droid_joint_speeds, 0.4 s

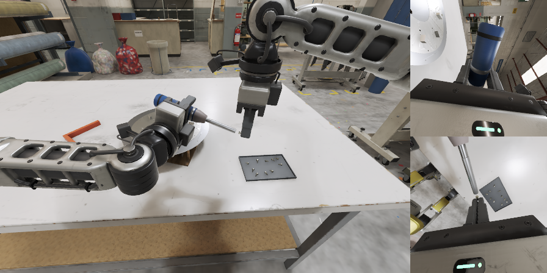R joints 102 35 -82 103 -77 102 2, 415 -120 170, 0 0 -100, 93 -38 0, 2. L joints 82 35 -95 129 -12 -73 -11, 489 8 194, 93 -38 -1, -8 -23 97, 34. Torso joints 261. Base. Head -4 38. Camera 126 -6 386, 78 -6 -62, -7 -100 0

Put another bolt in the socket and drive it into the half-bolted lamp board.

[0.01, -0.06, 0.00, -0.05, 0.00, 0.00, 0.01, 1.00, 0.00, 0.00, 0.00, 0.00, 0.00, 0.00, 0.00, 1.00, 0.000, 0.000, 0.000, 0.000, 0.00, 0.00]
